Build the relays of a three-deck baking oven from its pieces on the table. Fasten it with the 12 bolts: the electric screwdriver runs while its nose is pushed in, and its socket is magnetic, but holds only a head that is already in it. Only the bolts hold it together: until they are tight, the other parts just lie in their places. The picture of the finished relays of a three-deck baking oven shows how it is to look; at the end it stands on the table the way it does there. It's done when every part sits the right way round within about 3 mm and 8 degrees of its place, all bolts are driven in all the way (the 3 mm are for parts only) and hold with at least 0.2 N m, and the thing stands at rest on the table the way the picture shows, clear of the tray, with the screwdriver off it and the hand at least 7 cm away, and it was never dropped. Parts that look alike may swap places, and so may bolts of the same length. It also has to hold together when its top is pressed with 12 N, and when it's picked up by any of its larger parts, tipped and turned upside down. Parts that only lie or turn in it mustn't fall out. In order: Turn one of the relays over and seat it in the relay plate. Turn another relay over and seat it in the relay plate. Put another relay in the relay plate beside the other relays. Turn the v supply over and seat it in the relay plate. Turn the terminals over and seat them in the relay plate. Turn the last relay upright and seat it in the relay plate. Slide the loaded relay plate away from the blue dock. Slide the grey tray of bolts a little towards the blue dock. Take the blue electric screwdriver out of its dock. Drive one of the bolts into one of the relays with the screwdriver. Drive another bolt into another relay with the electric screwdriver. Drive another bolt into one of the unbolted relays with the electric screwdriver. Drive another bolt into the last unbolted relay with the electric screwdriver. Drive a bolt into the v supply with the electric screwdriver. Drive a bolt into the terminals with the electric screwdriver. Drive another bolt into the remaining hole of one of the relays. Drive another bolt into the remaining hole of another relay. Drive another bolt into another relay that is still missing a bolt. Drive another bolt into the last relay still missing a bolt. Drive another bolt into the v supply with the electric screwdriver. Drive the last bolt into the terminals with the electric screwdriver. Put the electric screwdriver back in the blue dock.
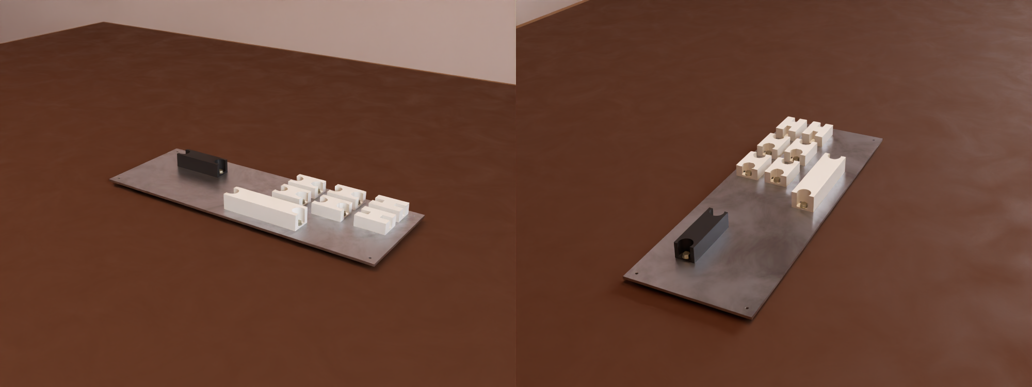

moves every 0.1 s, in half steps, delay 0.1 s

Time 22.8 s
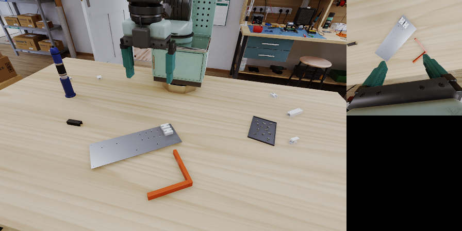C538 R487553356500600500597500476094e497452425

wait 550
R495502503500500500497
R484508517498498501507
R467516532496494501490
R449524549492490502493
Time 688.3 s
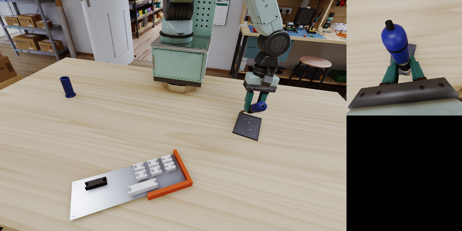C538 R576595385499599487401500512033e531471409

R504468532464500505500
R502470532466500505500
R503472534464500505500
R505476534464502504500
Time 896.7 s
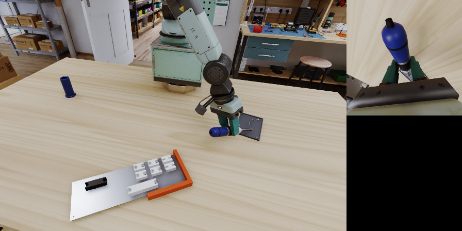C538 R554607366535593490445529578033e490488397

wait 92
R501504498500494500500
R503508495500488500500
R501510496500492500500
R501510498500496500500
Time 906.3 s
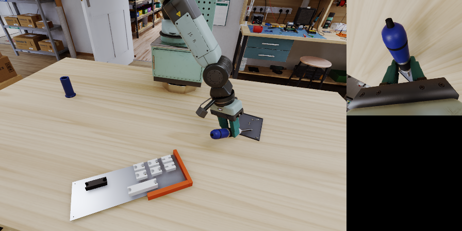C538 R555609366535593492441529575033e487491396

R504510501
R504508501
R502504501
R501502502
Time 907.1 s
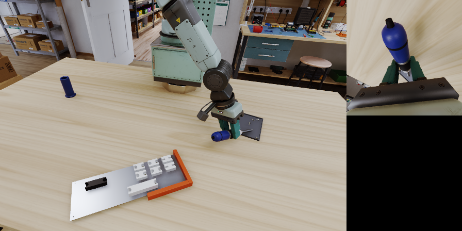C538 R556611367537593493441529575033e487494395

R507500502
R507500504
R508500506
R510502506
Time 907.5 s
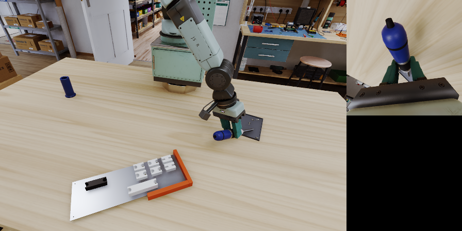C538 R558611367536593493441529575033e489493395

R510502506
R510500506
R510500506
R510500506e527490501
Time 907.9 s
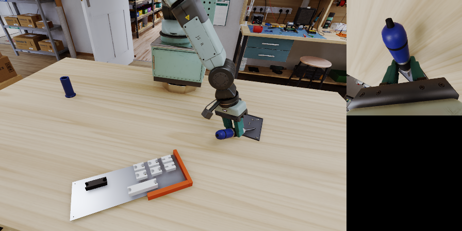C538 R560611369536593493441529575033e492492395

R508500506
R510500506
R510500506
R510500506
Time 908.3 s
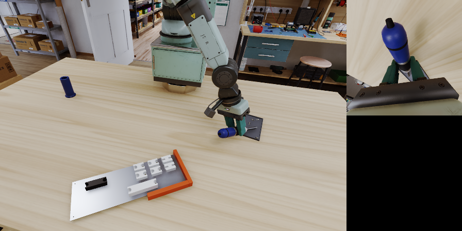C538 R563611371536593493440529575033e495491395

R510500506
R510500506
R510500506
R510500506
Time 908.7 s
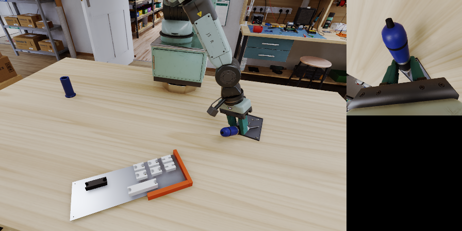C538 R565611372536593493441529575033e499490395

R512500505
R509500504
R509500504
R509500504499498502500
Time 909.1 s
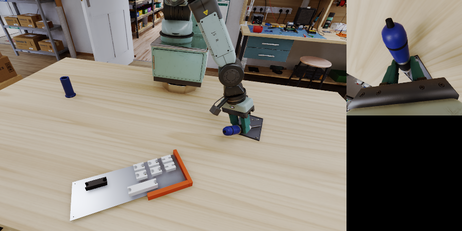C538 R567611374536593492440529575033e503488395

R514500498499490502500
R518500491499482502500
R518500489499480502500
R516500491499482502500
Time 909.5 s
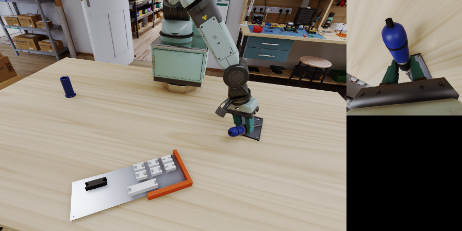C538 R571610373536593496434529569033e500492394

R514502498498488501500
R508502506
R505500511
R505500511497500503500
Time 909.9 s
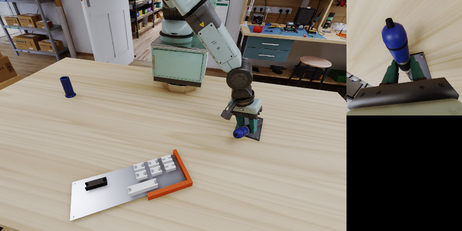C538 R573611374537593499429529564033e497498392

R507500511
R505500509
R505500509
R505500509
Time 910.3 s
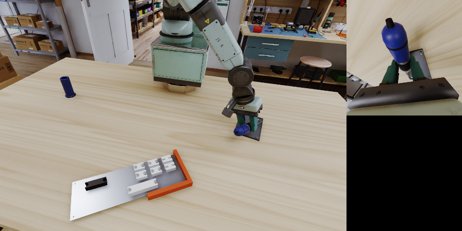C538 R575611376537593498429530564033e501495393

R508500506499498502500
R509500504499496502500
R507500504
R505500505
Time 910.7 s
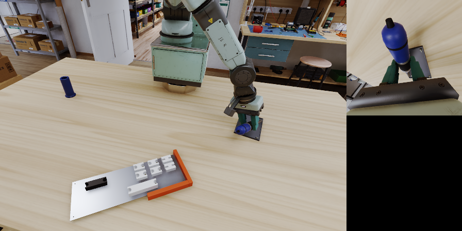C538 R576611378537593499428529563033e502495393

R505500505
R505500505497500503500
R505500503
Re515496502
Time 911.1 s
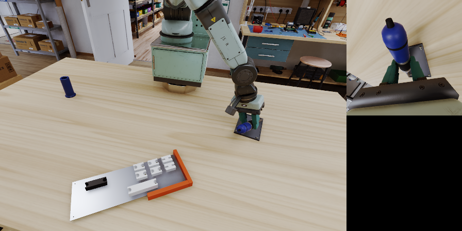C538 R577611379537593499427529562033e504494393

R502502501
R504502501
R504502501
R505502503
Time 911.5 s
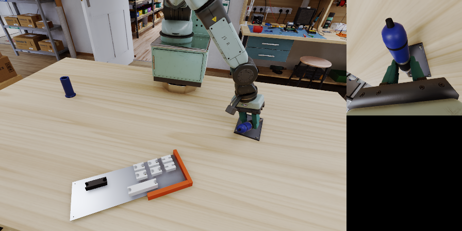C538 R578611380537593499427529562033e504494393

R505502505
R507502504
R507502504
R508502506
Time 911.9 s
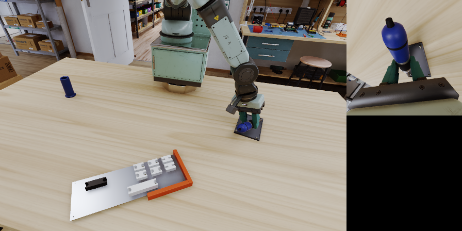C538 R578611380536593499427529562033e506493393

hold
hold
hold
hold
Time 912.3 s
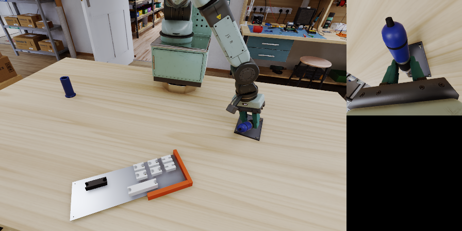C538 R578611381536593498427529562032e507492393

hold
R507498502
R501490498
R496480493500500500500
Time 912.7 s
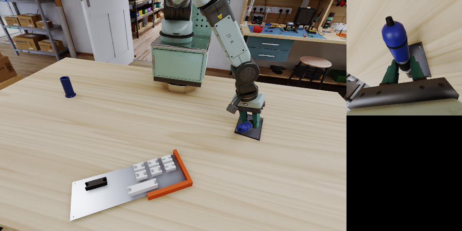C538 R578611380535594498427529562033e508492394

R498468494494498508500
R504460499486498516500
R512456507480496524500
R515454510476496527500
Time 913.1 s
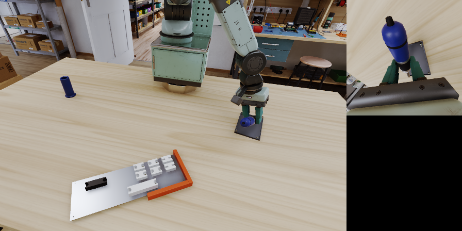C538 R578604380528596492424527559033e512485397

R518458512476496527500
R520460511476496527500
R520464513476498527500
R521466517476498527500
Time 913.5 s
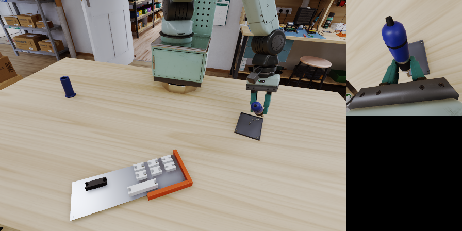C538 R582595382508596475417521553033e531472409

R522468519474498528500
R524468520474498528500
R525472522476500525500
R523476523477500523500
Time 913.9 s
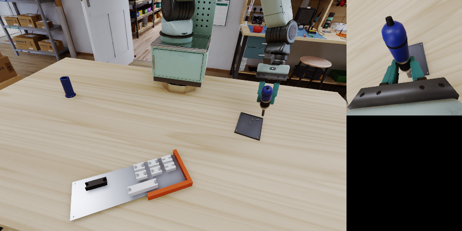C538 R587588387489590457413513548033e545469418

R514486515485500514500
hold
R500498500
hold
hold
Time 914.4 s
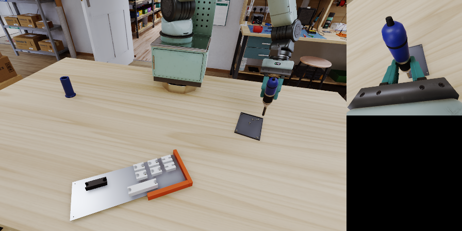C538 R590586389482584449413510548033e553470423

R500498500498500501500
hold
hold
R503496503499500502500
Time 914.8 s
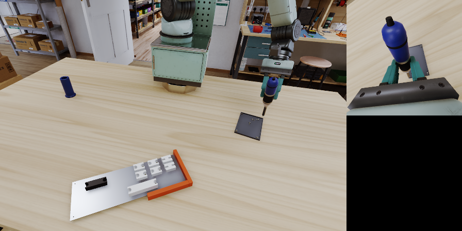C538 R590586389482584449413510547033e553470424

R512490513489500511500
R522482521477500521500
R526482526473502524500
R526486528473502524500
